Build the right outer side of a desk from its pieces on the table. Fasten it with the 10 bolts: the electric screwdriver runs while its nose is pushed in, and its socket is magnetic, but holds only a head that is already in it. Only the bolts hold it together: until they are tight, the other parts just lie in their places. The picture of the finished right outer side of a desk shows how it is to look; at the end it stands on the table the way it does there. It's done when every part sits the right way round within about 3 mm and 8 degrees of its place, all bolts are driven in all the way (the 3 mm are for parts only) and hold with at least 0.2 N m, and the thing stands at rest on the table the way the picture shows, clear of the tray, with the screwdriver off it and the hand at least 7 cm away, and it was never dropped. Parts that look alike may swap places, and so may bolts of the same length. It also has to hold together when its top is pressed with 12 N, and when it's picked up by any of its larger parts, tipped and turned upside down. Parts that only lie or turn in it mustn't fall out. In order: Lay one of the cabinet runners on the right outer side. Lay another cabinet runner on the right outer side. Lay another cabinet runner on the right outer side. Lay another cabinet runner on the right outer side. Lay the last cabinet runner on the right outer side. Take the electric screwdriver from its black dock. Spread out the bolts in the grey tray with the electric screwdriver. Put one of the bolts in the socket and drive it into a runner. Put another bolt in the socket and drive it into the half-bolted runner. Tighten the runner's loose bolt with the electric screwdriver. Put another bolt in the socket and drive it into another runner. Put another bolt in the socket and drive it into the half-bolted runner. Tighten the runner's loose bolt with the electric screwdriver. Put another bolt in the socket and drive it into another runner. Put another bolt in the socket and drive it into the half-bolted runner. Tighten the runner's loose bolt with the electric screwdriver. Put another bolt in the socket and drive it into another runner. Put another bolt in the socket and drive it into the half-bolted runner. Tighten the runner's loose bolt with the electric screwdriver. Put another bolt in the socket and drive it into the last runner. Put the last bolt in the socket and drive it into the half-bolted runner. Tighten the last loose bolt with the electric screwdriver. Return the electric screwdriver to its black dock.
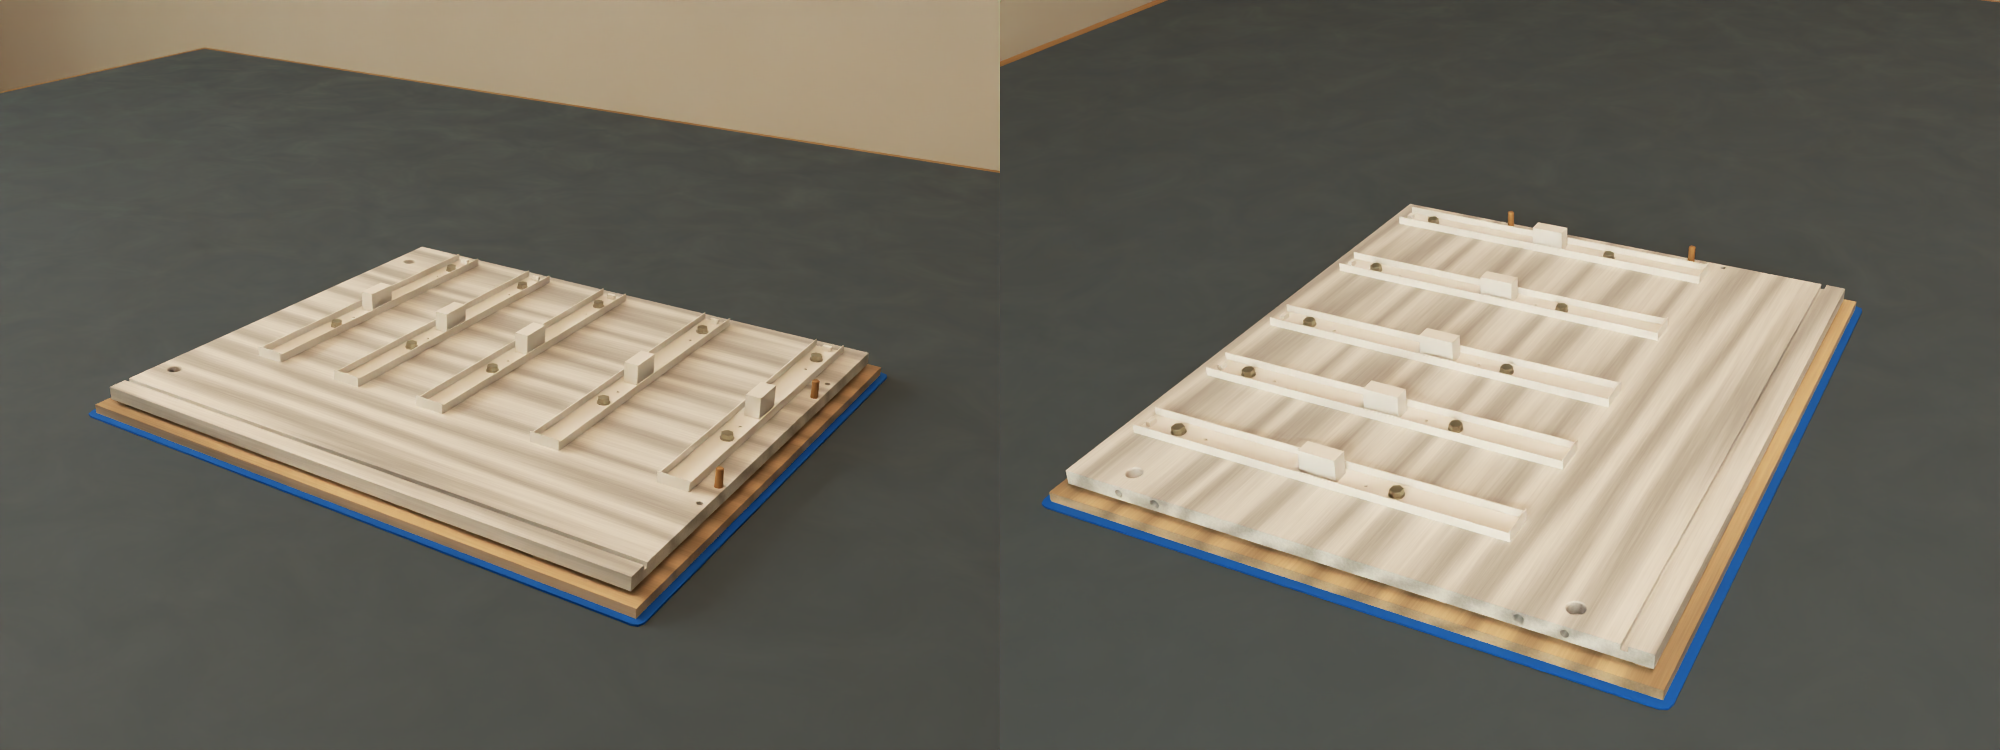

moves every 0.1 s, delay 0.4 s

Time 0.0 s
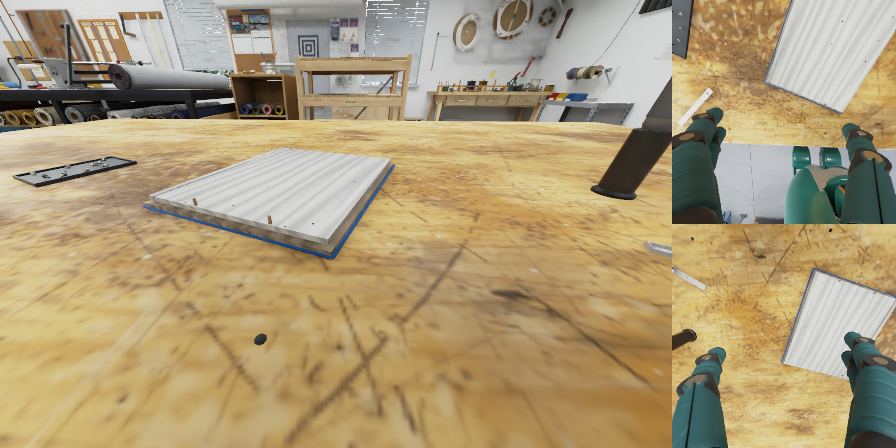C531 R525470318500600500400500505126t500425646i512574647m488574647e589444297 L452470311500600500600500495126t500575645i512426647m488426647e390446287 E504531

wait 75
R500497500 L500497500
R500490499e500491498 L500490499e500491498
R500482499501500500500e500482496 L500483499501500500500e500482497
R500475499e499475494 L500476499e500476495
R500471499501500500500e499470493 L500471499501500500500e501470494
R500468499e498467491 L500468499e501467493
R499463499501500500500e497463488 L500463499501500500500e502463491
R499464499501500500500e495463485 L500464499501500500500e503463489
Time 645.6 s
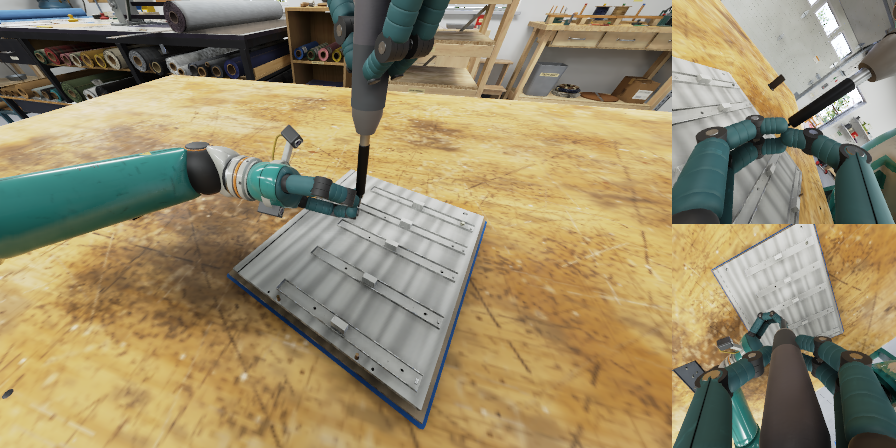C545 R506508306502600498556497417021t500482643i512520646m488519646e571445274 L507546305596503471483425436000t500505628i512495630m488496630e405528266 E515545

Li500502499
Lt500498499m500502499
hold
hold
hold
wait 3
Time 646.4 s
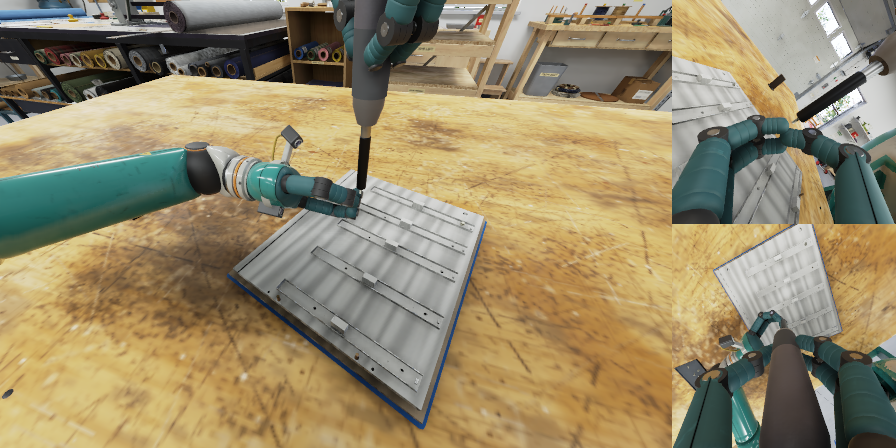C545 R506506306502600497556497417021t500482643i512520646m488519646e571444274 L507546305596503471483425436000t500505628i512496629m488496630e405528266 E515545

hold
hold
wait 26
R500497500 L498500500
R500496501 L495500501t500499500i500501500
R502495504 L490500504500500502500t500498499
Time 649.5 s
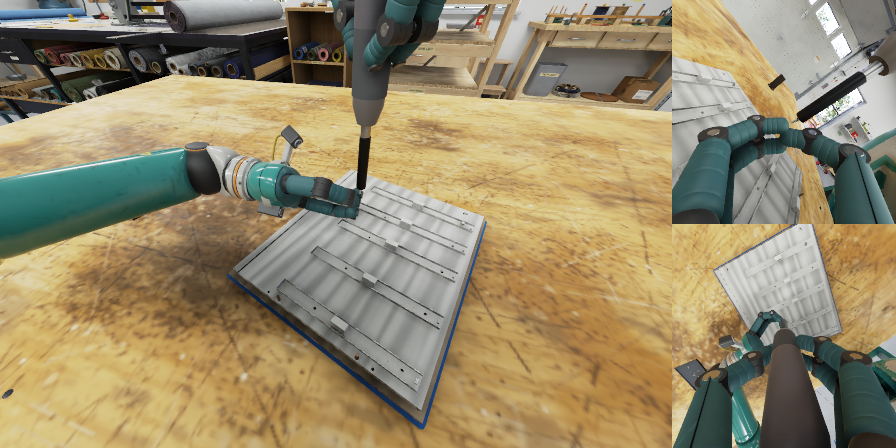C545 R506506306502600497556497417021t500482643i512520646m488519646e571444274 L507546305596503471483425436000t500505628i512496629m488496630e405528266 E515545

R506496507 L484501508500500505500t500499500
R513503516 L476502513500500511500t500498499
R520513525 L468504518499500517500
R525520531 L462505522499499521500
R528522533500500501500 L459505523500498523500
R529522534 L456505524501497524500
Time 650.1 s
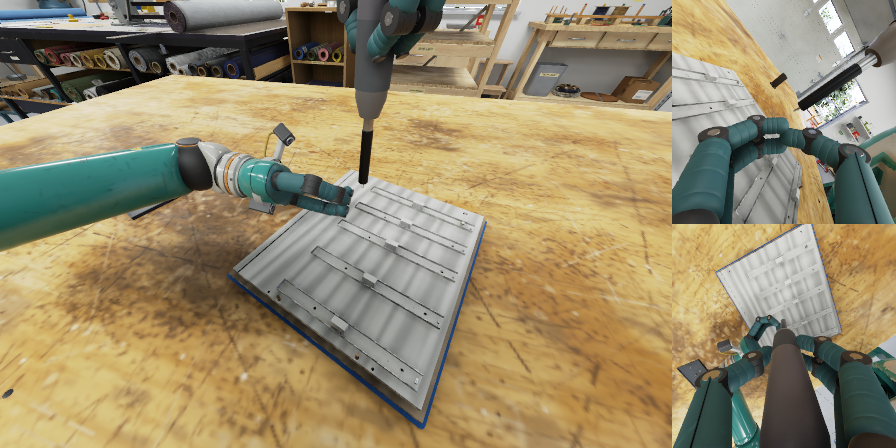C545 R507505308502600497556497417021t500482643i512520646m488519646e572444273 L503546307595506471485425436000t500505628i512496630m488496630e402526266 E515545

R527521533 L455506524501497525500
R522520526 L454506525500496525500t500499499i500500499m500501499
R516519517 L455505526501496524500t500502500i500498500m500499500
R509516508500500500500 L456505525501495524500t500506501i500494501m500495501
R504514502 L457504525502495524500t500506501i500494501m500494501
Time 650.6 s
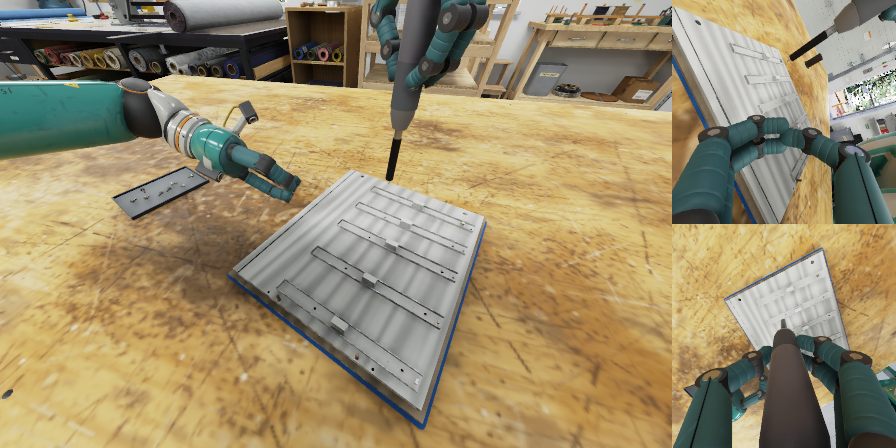C545 R520515324500600497556497417021t500482643i512520646m488519646e574451274 L482550318587541473516424437000t500505628i512496630m488496630e389510273 E515545

R501511500 L458505524503494524500
R500509499 L458506524503494524500t500502500
R499506499 L458508523503493524500t500502500
R499503500 L459508523504493523500i500499500m500499500
L459509523505493523500
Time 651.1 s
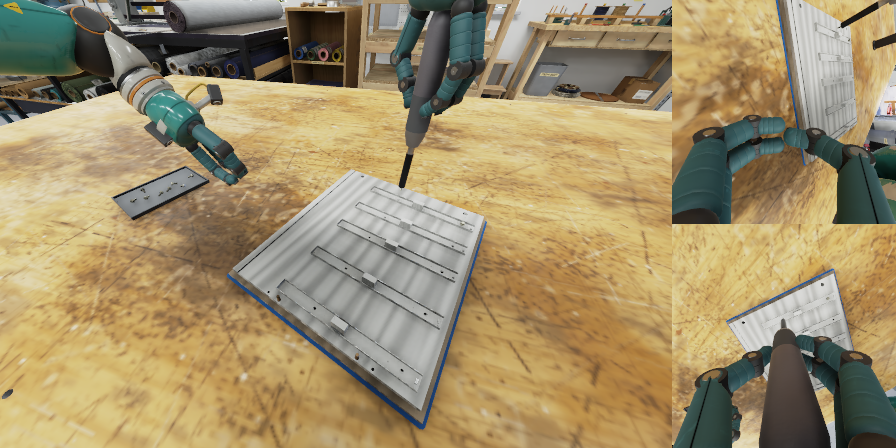C545 R527525332500600497556497417021t500482643i512520646m488519646e572458275 L458553331563576481552441439000t500509629i512492630m488492630e384493280 E515545

L458510523505493523500
R499499500 L461511520505493521500
L467511517505494518500
L478511511504497511500
R500499499 L489511506502499506500
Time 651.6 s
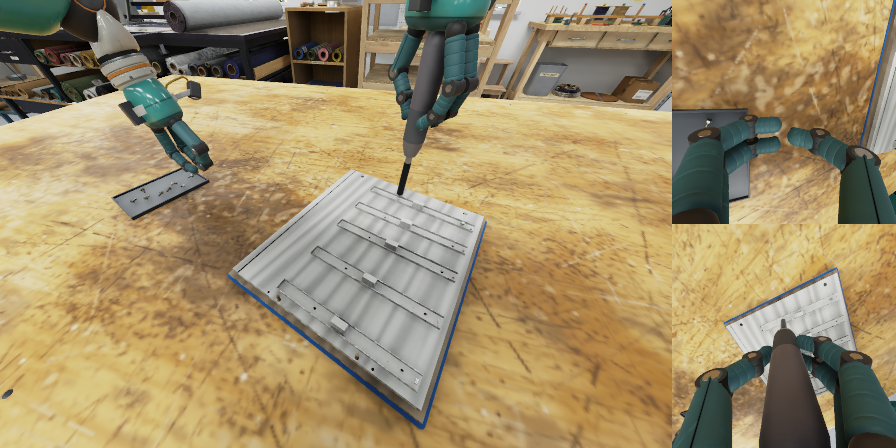C545 R527528332500600497556497417021t500482643i512520646m488519646e572460275 L434558344527596492579474445006t500512629i512489631m488489631e385484284 E515545

L496510502
L499507501
L500505500
L500503500
L500502500
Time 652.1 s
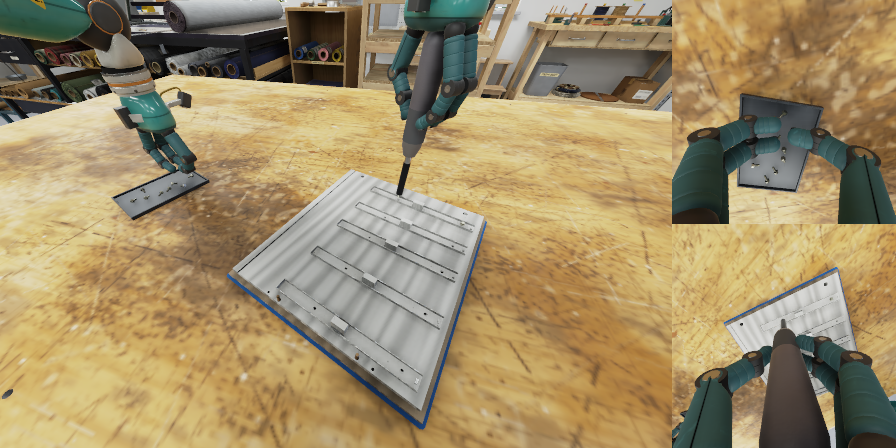C545 R527528332500600497556497417021t500482643i512520646m488519646e572460275 L419564352501600500587499451006t500512629i512489631m488489631e388484287 E515545

hold
hold
hold
hold
hold
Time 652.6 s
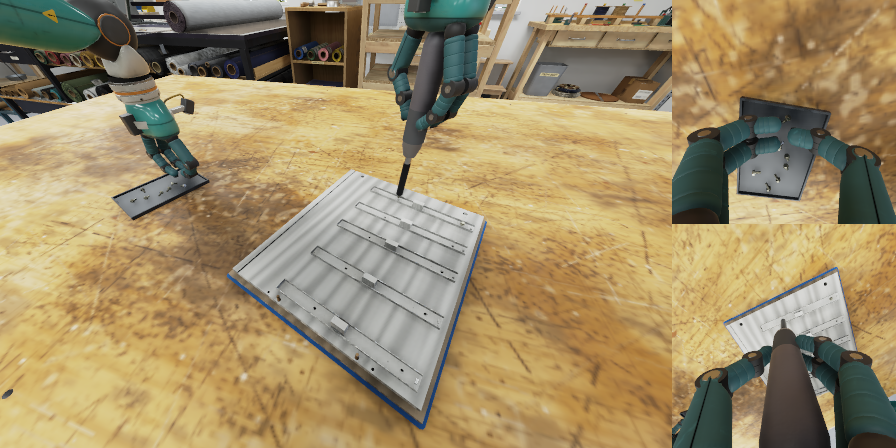C545 R527528332500600497556497417021t500482643i512520646m488519646e572460275 L418566352500600500587500451006t500512629i512489631m488489631e389485288 E515545

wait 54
R501500500
R501501500
R501501500
R500501500
R499501500
R499501500
R500500500
hold
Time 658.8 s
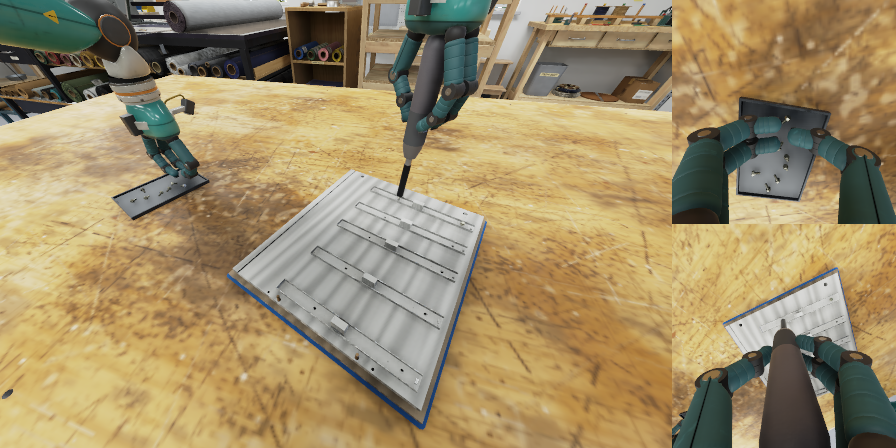C545 R527529332500600497556497417021t500482643i512520646m488519646e572460275 L418567352500600500587500451006t500512629i512489631m488489631e389485288 E515545

R500500500
hold
hold
R500499499
hold
hold
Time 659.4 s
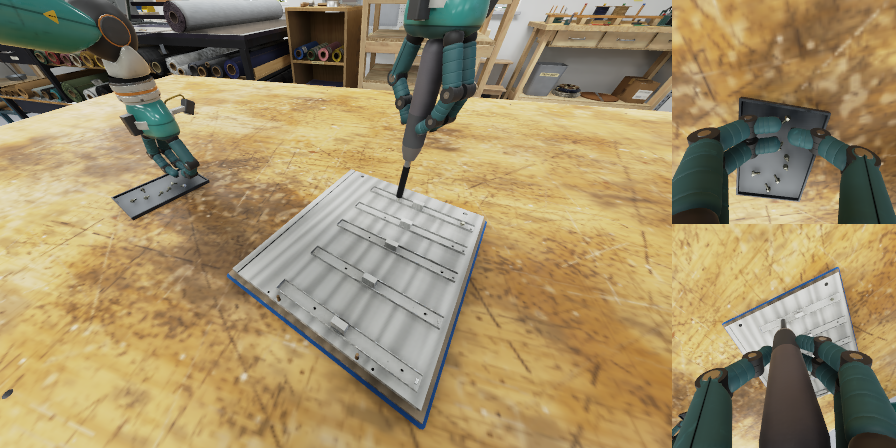C545 R527530332500600497556497417021t500482643i512520646m488519646e572461275 L418567352500600500587500451006t500512629i512489631m488489631e389485288 E515545

hold
R500500500
hold
hold
hold
hold
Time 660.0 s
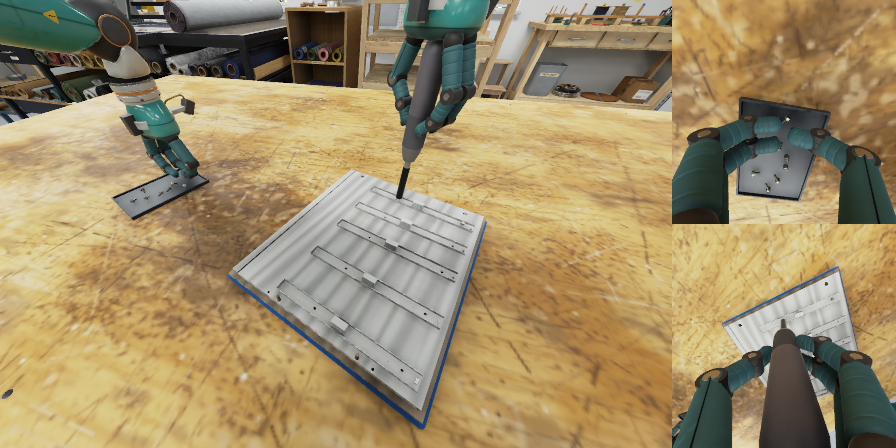C545 R527530332500600497556497417021t500482643i512520646m488519646e572461275 L418567352500600500587500451006t500512629i512489631m488489631e389485288 E515545

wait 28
R500498499
hold
R499499499
R499500499
R500501499
R501501500
R500501499
hold
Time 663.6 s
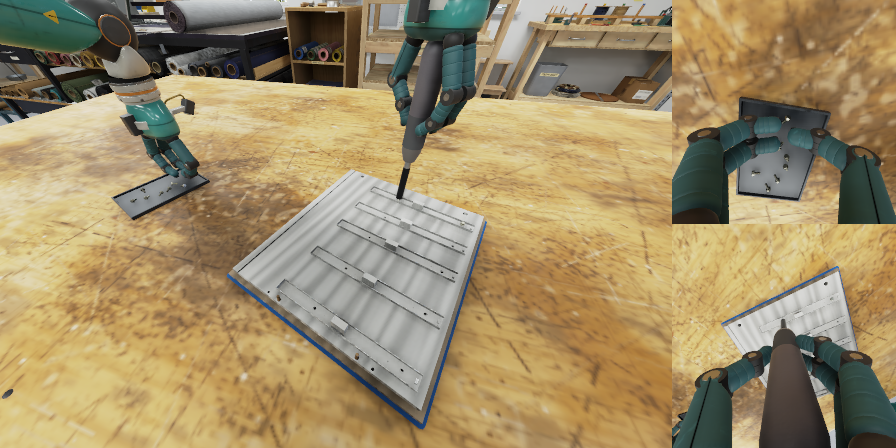C545 R527530332500600497556497417021t500482643i512520646m488519646e573461275 L418567352500600500587500451006t500512629i512489631m488489631e389485288 E515545

hold
hold
hold
hold
hold
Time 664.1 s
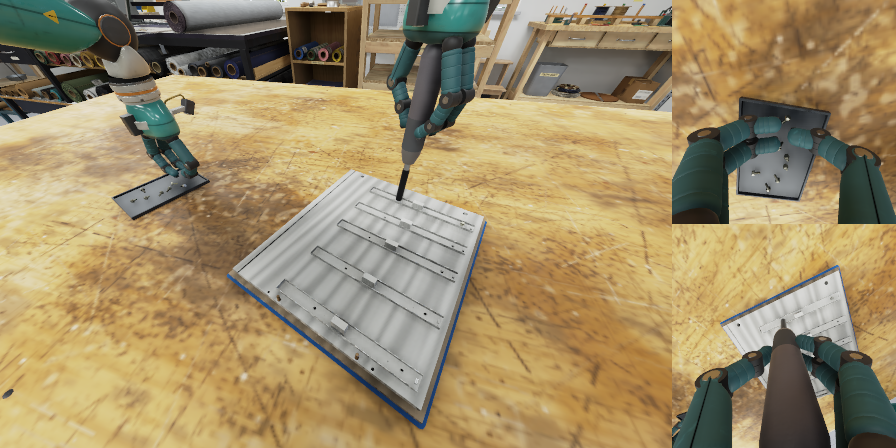C545 R527531331500600497556497417021t500482643i512520645m488519646e573461275 L418566352500600500587500451006t500512629i512489631m488489631e389485288 E515545

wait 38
R500501500
R500503500
R500504500
R500505499
hold
hold
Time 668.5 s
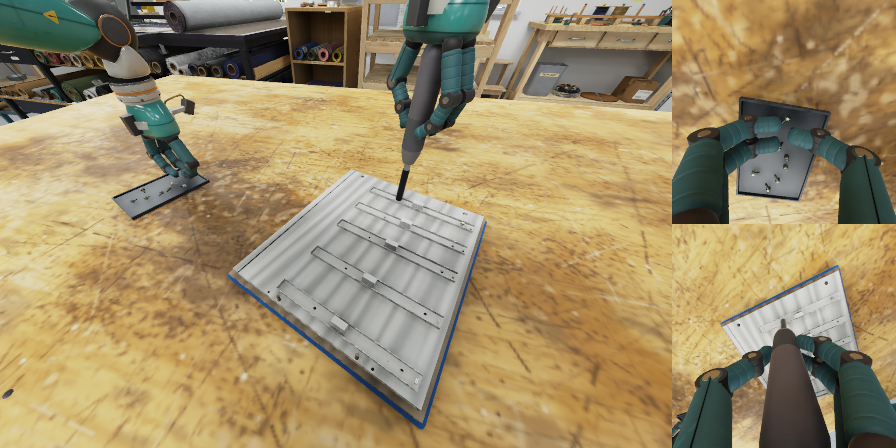C545 R527531331500600497556497417021t500482643i512520645m488519646e573461275 L418566352500600500587500451006t500512629i512489631m488489631e389485288 E515545

hold
R501503500
hold
R501503501
hold
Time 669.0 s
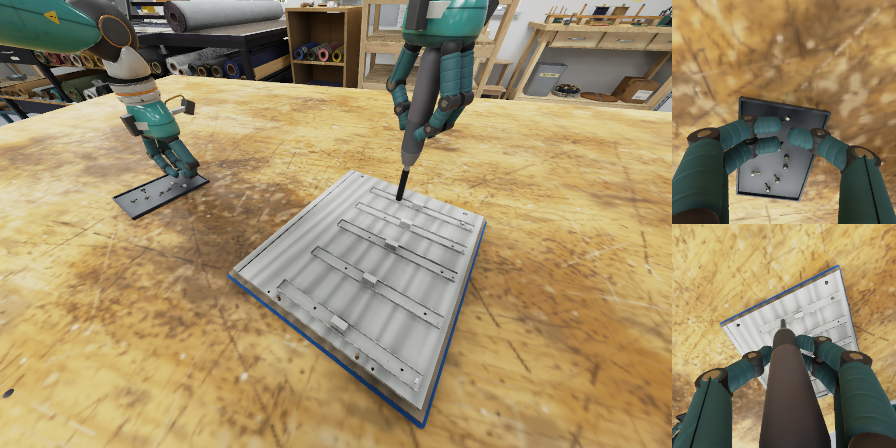C545 R527531331500600497556498417021t500482643i512520645m488519645e573461275 L418567352500600500587500451006t500512629i512489631m488489631e389485288 E515545

R501503500
hold
hold
R500503500
R500504500m500483494
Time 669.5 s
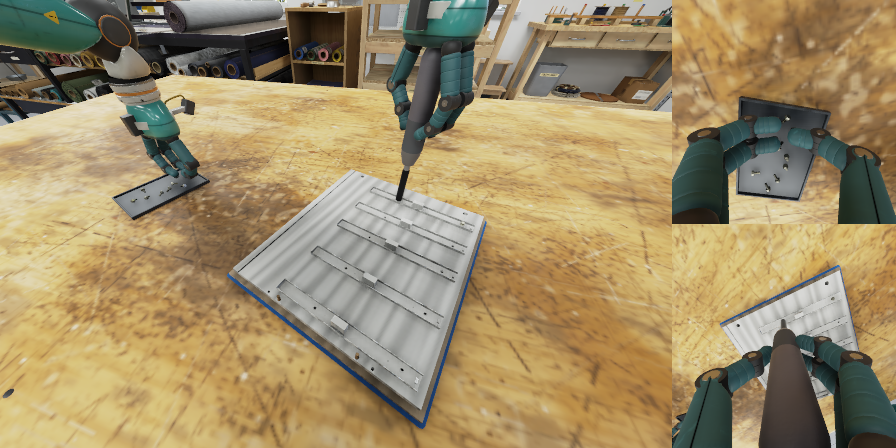C545 R527531331500600497556497417021t500482643i512520645m488519645e573462275 L418567352500600500587500451006t500512629i512489631m488489631e389485288 E515545

hold
hold
hold
hold
hold
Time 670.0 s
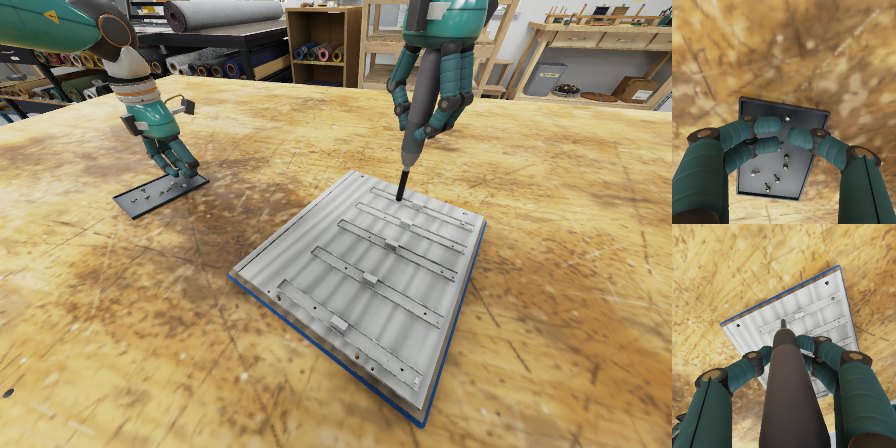C545 R527532331500600497556497417021t500482643i512520645m488519645e573462275 L418567352500600500587500451006t500512629i512489631m488489631e389485288 E515545

R501503499
hold
hold
R501504499
hold
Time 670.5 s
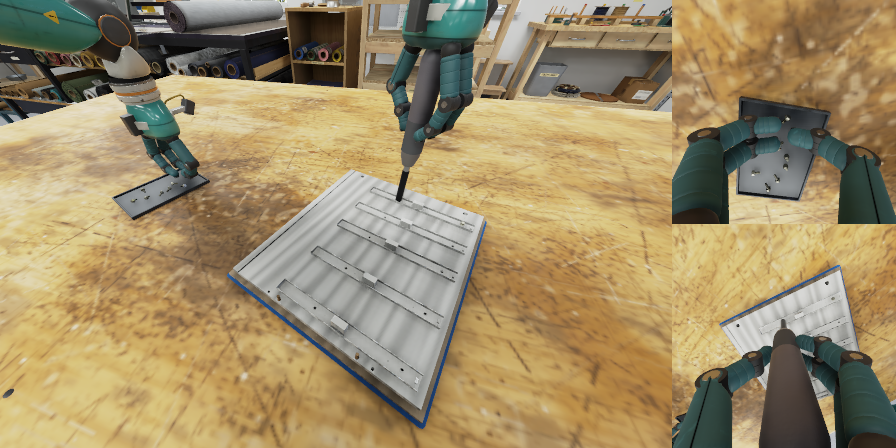C545 R527532331500600497556497417021t500482643i512520645m488519645e573462275 L418567352500600500587500451006t500512629i512489631m488489631e389485288 E515545

R501504500
hold
hold
R501503500
hold
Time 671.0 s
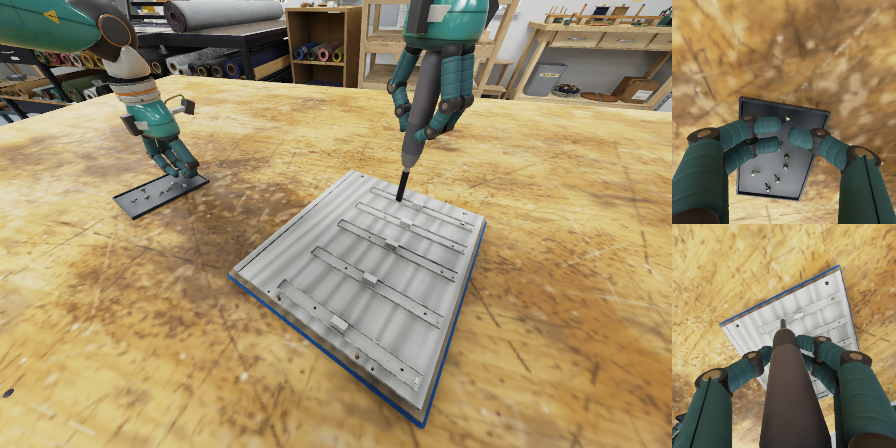C545 R527532331500600497556498417021t500482643i512520645m488519646e573462275 L418566352500600500587500451006t500512629i512489631m488489631e389485288 E515545

hold
R501504500
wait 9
R500503500
R500501500
R500500500
R500500500
R500500500
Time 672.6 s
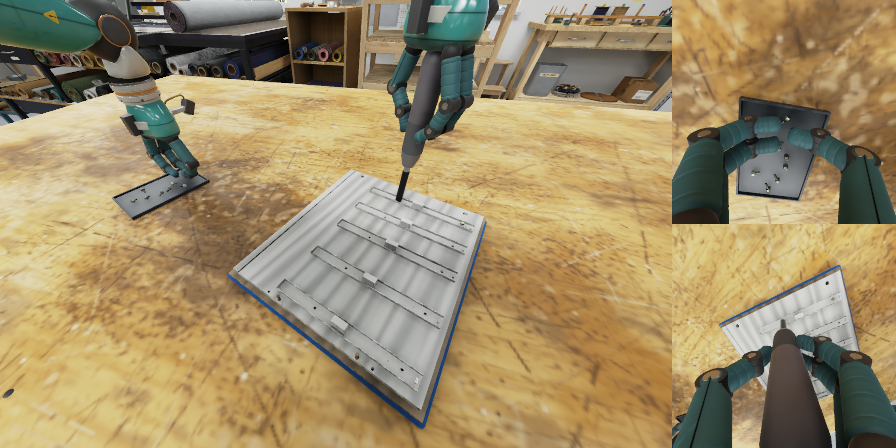C545 R527532331500600497556498417021t500482643i512520645m488519646e573462275 L418567352500600500587500451006t500512629i512489631m488489631e389485288 E515545

hold
hold
hold
hold
hold
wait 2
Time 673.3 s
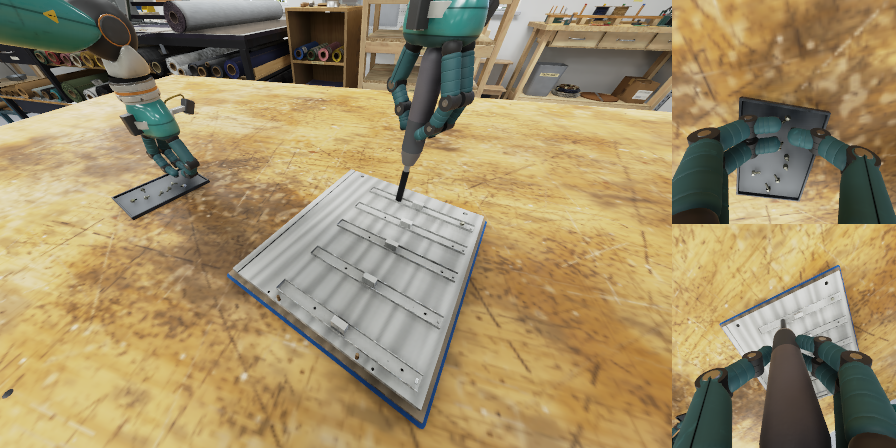C545 R527531331500600497556497417021t500482643i512520645m488519646e573461275 L418566352500600500587500451006t500512629i512489631m488489631e389485288 E515545

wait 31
R500500500
R500497500
R501491500
R502484499
R508482495
R518490488
R528496481
R536498475
R537499474
R533502476
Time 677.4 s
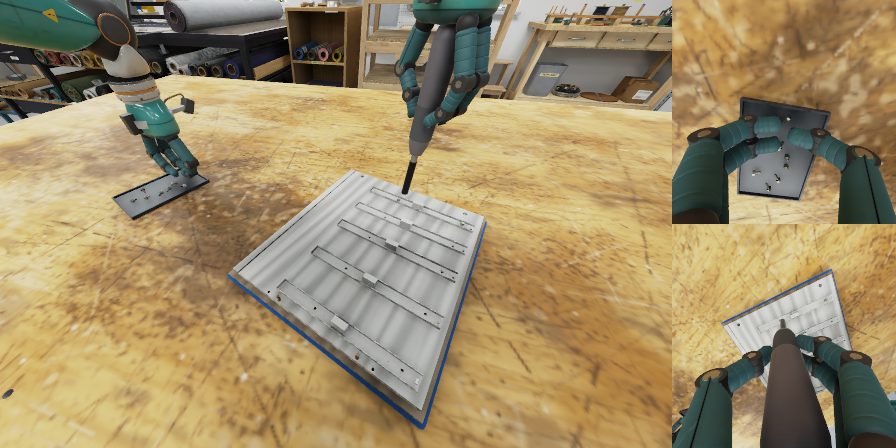C545 R530526330500600497556497417021t500481644i512520646m488519646e575459274 L418566352500600500587500451006t500512629i512489631m488489631e389485288 E515545

R524504483
R513505490
R506506496
R502506499499500499500
R501504500
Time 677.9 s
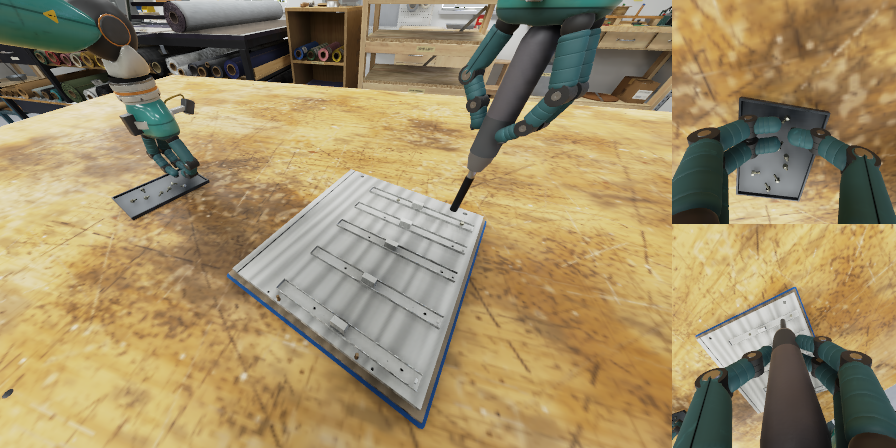C545 R547526318500600497556498417021t500481644i512520646m488519646e595456265 L418566352500600500587500451006t500512629i512489631m488489631e388485288 E515545

R499502499
hold
hold
hold
hold
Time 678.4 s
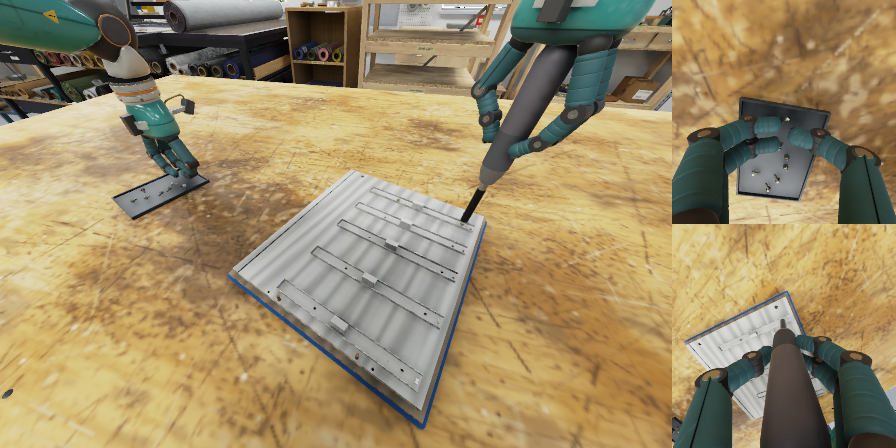C545 R550529316501600497556497417021t500481644i512520646m488519646e598457263 L418566352500600500587500451006t500512629i512489631m488489631e389485288 E515545

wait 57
Rm500483493
hold
hold
hold
hold
hold
hold
R500500500
R500501500
R500501500
R500501499
hold
R501500499
R501501500i500479491
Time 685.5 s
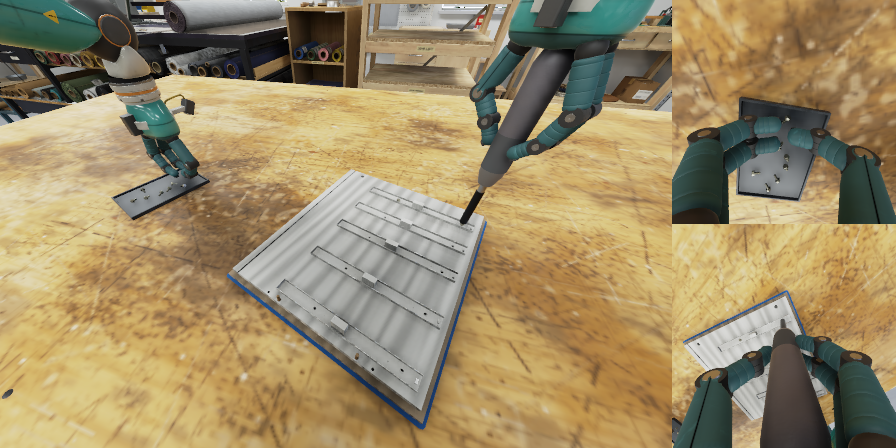C545 R550530316501600497556497417021t500481644i512520646m488519646e598458263 L418567352500600500587500451006t500512629i512489631m488489631e389485288 E515545

R501503500
R500504499
R500506499
R501508500
R501507500
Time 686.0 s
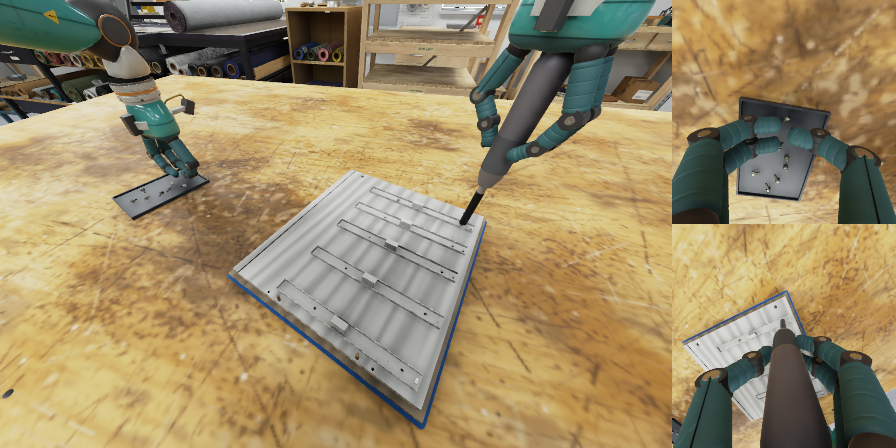C545 R550530316501600497556497417021t500481643i512520646m488519646e599458263 L418566352500600500587500451006t500512629i512489631m488489631e389485288 E515545

hold
hold
hold
hold
R500503499
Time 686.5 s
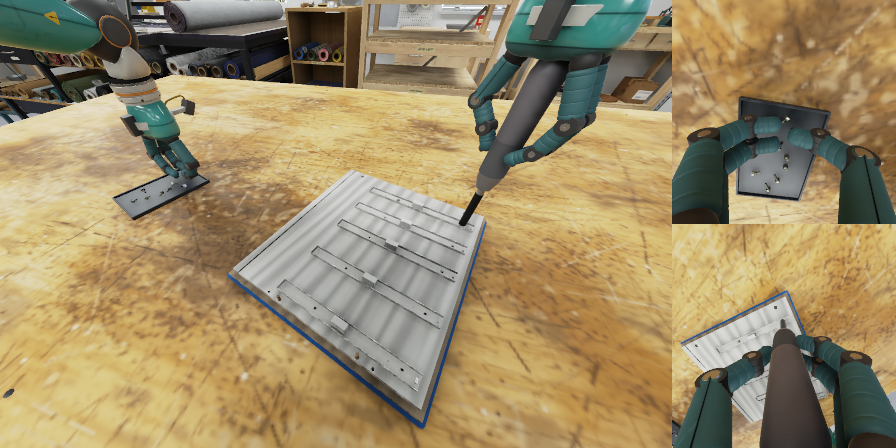C545 R550532316501600497556497417021t500481643i512520645m488518646e598459263 L418567352500600500587500451006t500512629i512489631m488489631e389486288 E515545

hold
Rt500523489
hold
hold
hold
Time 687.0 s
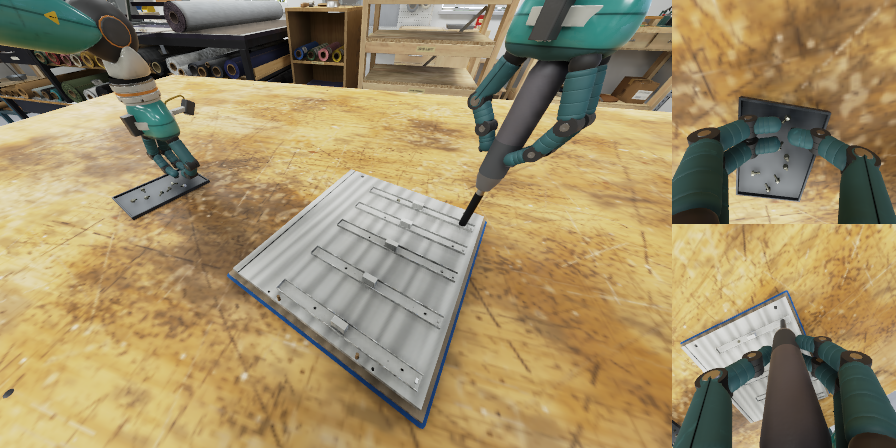C545 R550532316501600497556497417021t500481643i512520645m488518646e598459263 L418567352500600500587500451006t500512629i512489631m488489631e389485288 E515545

R500504500
hold
R501503500
hold
hold
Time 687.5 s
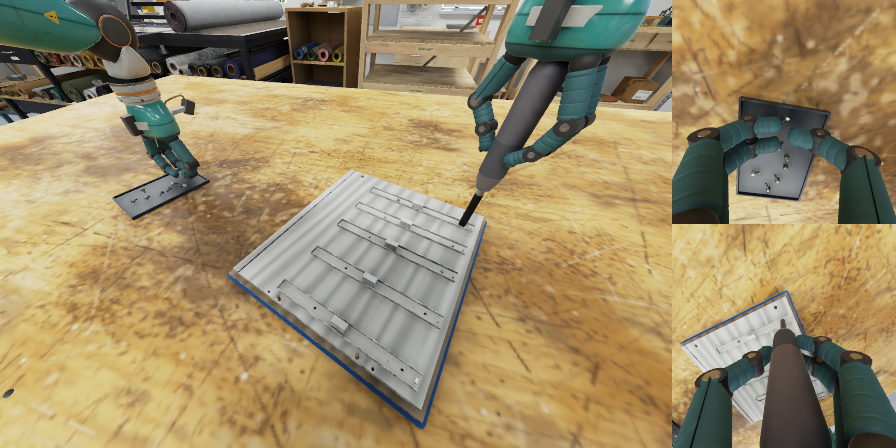C545 R550532316501600497556497417021t500481643i512520645m488518646e598459263 L418567352500600500587500451006t500512629i512489631m488489631e389485288 E515545

hold
R500503499500500500500
Re500498500
hold
hold
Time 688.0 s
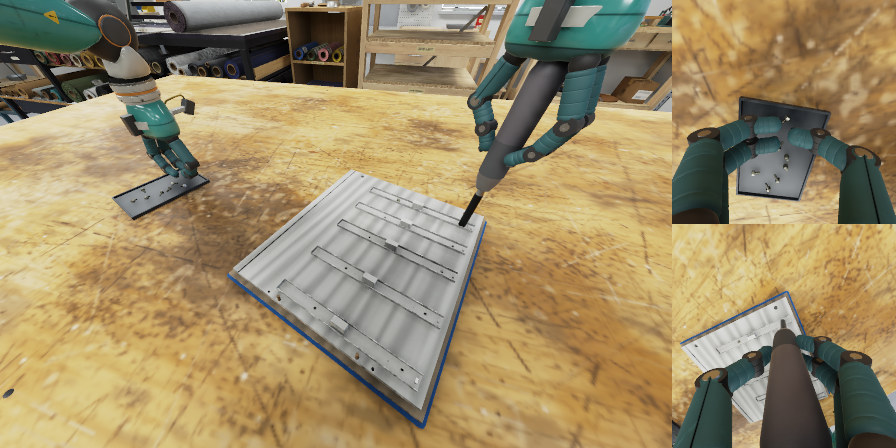C545 R550532316501600497556497417021t500481643i512520645m488519646e598459263 L418567352500600500587500451006t500512629i512489631m488489631e389485288 E515545

R501504499
R501504500
hold
R501503500
R500501499
R500500499
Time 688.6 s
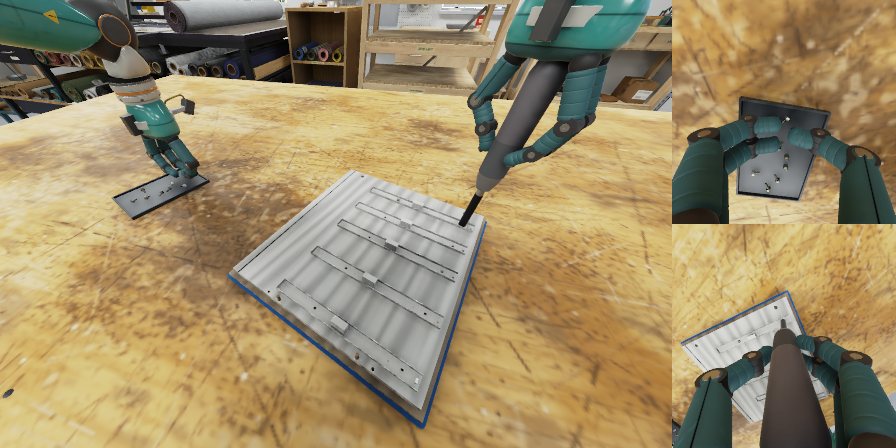C545 R550532316501600497556497417021t500481643i512520645m488519646e598458263 L418566352500600500587500451006t500512629i512489631m488489631e389485288 E515545

R500500499
R500500499
hold
hold
hold
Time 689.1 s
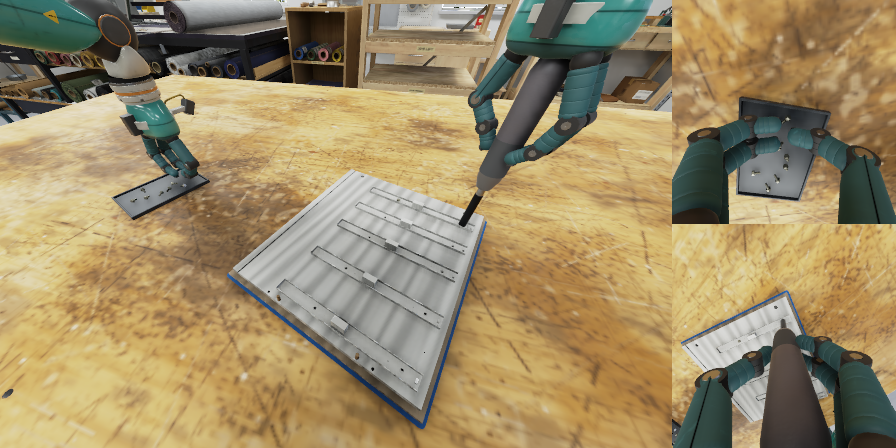C545 R550531316501600497556497417021t500481643i512520645m488519646e598458263 L418566352500600500587500451006t500512629i512489631m488489631e389485288 E515545

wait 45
Rm500484494
hold
hold
hold
hold
R500500500
R500497500 L501502500
R500491500 L501504501
R500478500 L500506501
R499465499 L500505500
R494459498500502500500 L500505499
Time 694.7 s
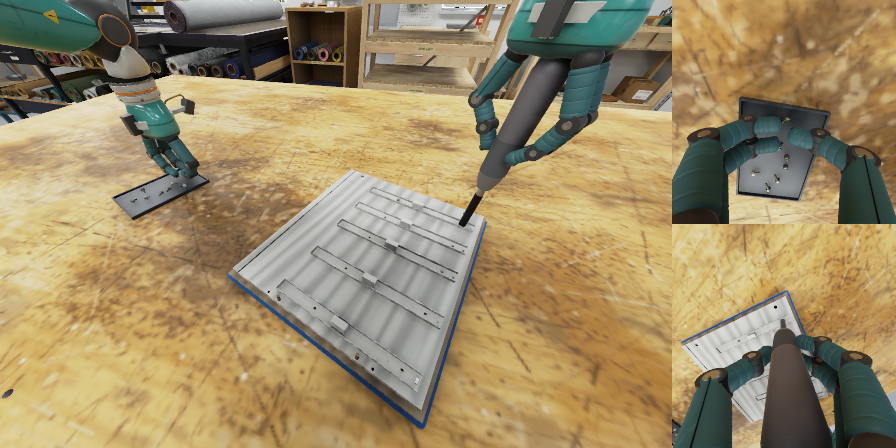C545 R550531316501600497556497417021t500481643i512520645m488519646e599458263 L418567352500600500587500451006t500512629i512489631m488489631e389485288 E515545

R485458497500504500500 L500504500
R472462495500509500500
R460469492499513500500
R452477491499515500500 Lm500499500
R449481490500517500500
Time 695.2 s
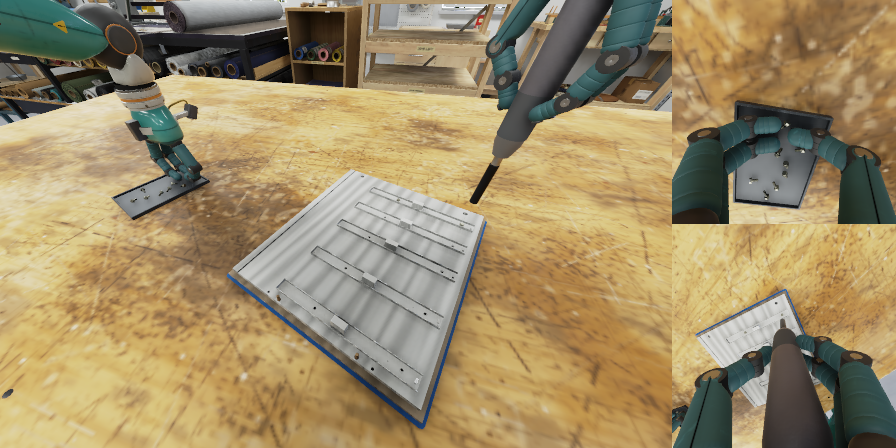C545 R548517315501600497555497416021t500482643i512520646m488519646e599452262 L419569353500600500587500451006t500512629i512489631m488489631e390487288 E515545

R449484489500517500500e468486512
R450485490500517500500 L500501499i500499501
R454487491500516501500
R460490492499513501500
R473492496500509500500
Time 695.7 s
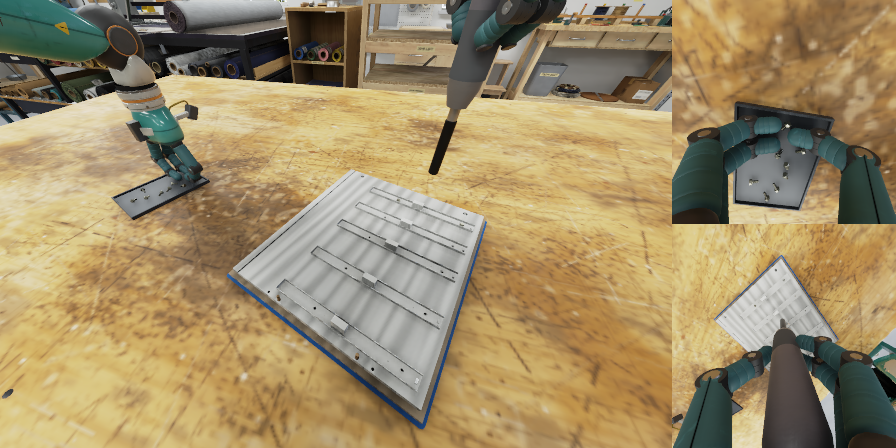C545 R526503310500600497531497405021t500482643i512520646m488519646e587443267 L419569353500600500587500451006t500512629i512489630m488489630e390487288 E515545

R485495499500505500500
R495498500
Lt500500501m500500501
hold
hold
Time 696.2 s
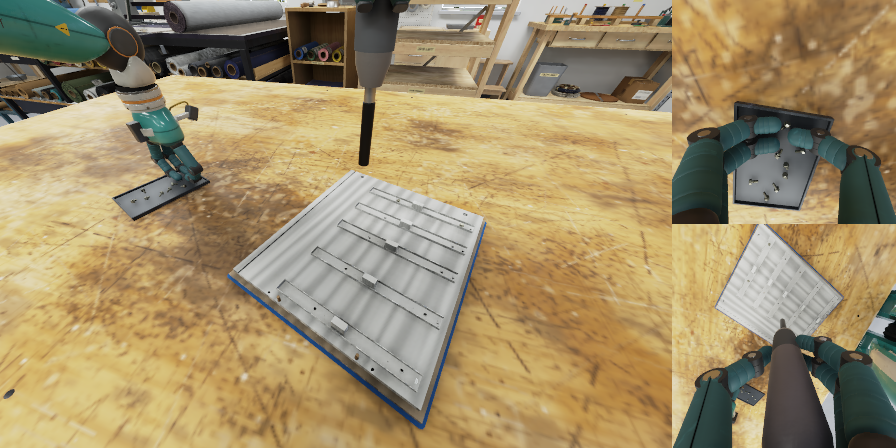C545 R505498306499600496509496400021t500482643i512520646m488519646e572438272 L419569353500600500587500451006t500512629i512489630m488489630e390487288 E515545

hold
hold
Li500499500
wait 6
Lt500501500
hold
hold
Li500501500
hold
hold
L500500500
L500499499t500496500i500504500m500504500
Lt500495500i500505500m500505500
Lt500495500i500505500m500505500
Lt500496500i500504500m500504500
Lt500500499i500501499m500501499
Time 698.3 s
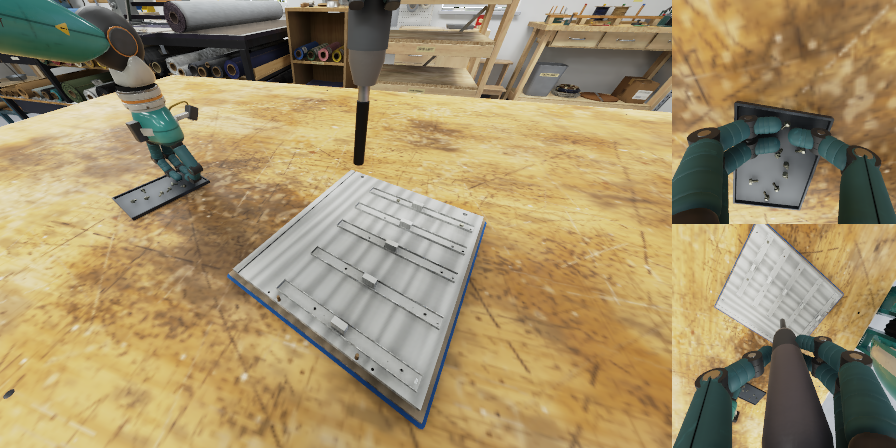C545 R505498306499600496508496400021t500482643i512520646m488519646e571438272 L419569353500600500587500451006t500513629i512489630m488489631e390487288 E515545

R500499500 Lt500498498i500502498m500503498
Lt500497498i500503498m500503498
Li500503499
Li500502500
L500500500m500501500
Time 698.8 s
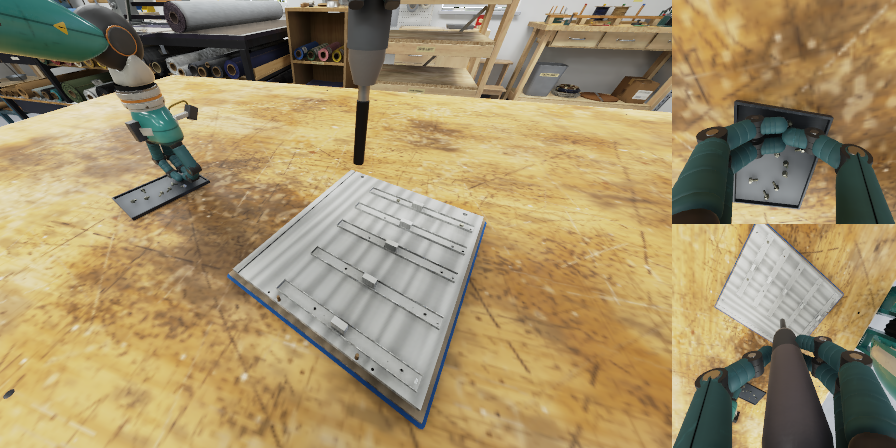C545 R505498306499600496508496400021t500482643i512520646m488519646e571438272 L419569352500600500587500451000t500507629i512495630m488495630e390487288 E515545

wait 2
Lm500502499
L500499500
L500498500
L500497500
L500496500
L500494500
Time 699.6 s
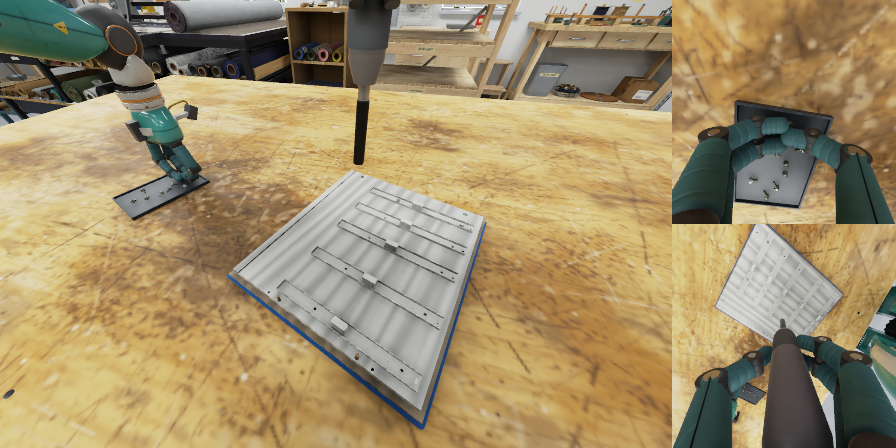C545 R505498306499600496508496400021t500482643i512520646m488519646e571438272 L419569353500600500587500451000t500506628i512496630m488496630e390487288 E515545

L500493501
L500494501500499500500
L500494500
hold
hold
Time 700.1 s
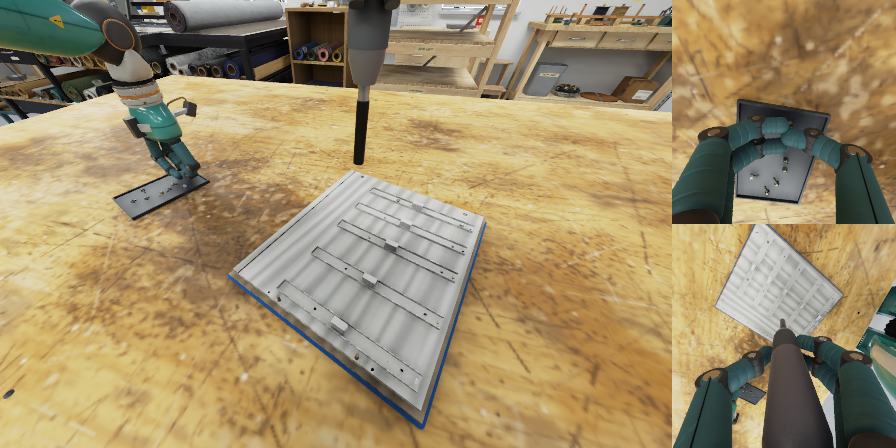C545 R505498306499600496508496400021t500482643i512520646m488519646e571438272 L419567353500600500587500451000t500506628i512496630m488496630e389486288 E515545

hold
hold
hold
hold
hold
hold
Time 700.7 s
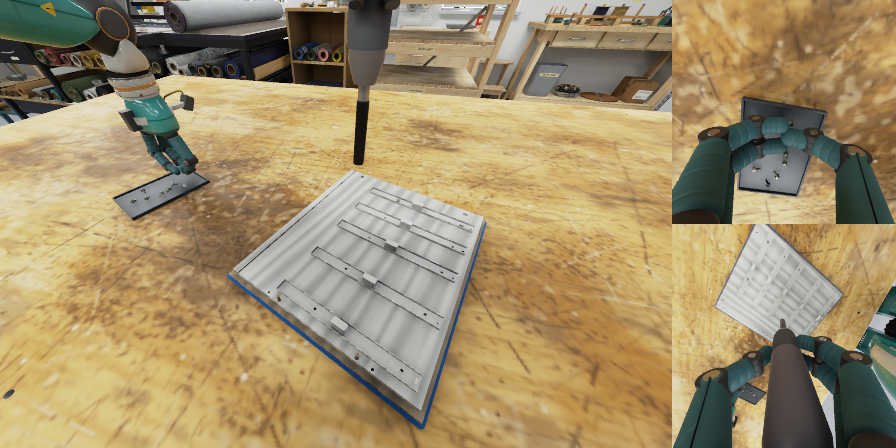C545 R505498306499600496508496400021t500482643i512520646m488519646e571438272 L419565353500600500587500451000t500506628i512496630m488496630e389485288 E515545

hold
hold
hold
hold
hold
hold
hold
hold
hold
hold
hold
hold
hold
hold
hold
hold
hold
hold
hold
hold
hold
hold
Rm500483493
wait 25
L500499500
L500496500
L501493499
L503490498500501498500
L507489496499502496500
L514491491498503493500
L521494486496503489500
L523496484496504486500
L525496483496505485500
